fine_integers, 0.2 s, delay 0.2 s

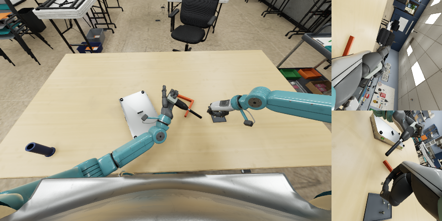R 435 -269 834, 9 -13 -99, 41 91 -8, 0, tips 18 37 106, 20 49 108, 7 45 63. L 483 -61 991, 37 -49 79, -87 11 48, 0, tips 66 -95 80, 22 -46 80, 5 -43 77. Base. Head -1 58. Camera 130 -1 1369, 53 -1 -85, -2 -100 0
43496,-26925,83359,6299,29500,-1652,0,1827,3709,10584,1975,4932,10784,655,4486,6266,48303,-6121,99122,7111,-52,12709,0,6610,-9463,8012,2162,-4573,8000,460,-4318,7731,0,0,0,-217,10068

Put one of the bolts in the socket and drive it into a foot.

43155,-25559,82717,9905,28672,-91,22,1917,4551,10154,2143,4023,10124,651,4489,6301,48317,-6137,99196,7118,-13,12699,0,6451,-9548,8020,2185,-4523,7484,465,-4358,7163,0,2,0,-217,10068
